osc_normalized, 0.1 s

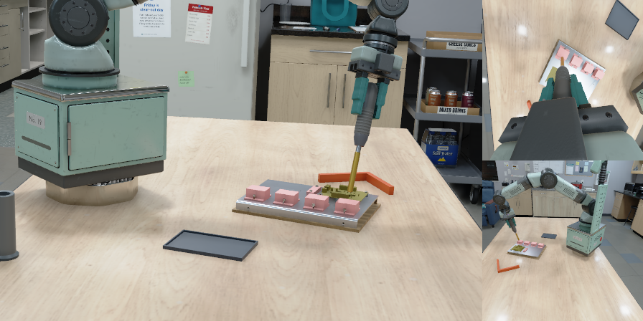R 429 373 218, 10 -32 -94, -42 -87 25, 31. Camera 1439 -890 502, -71 66 -24, 67 74 4

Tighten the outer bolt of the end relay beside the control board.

[0.045, -0.100, 0.042, 0.091, 0.034, -0.003, 1.00]
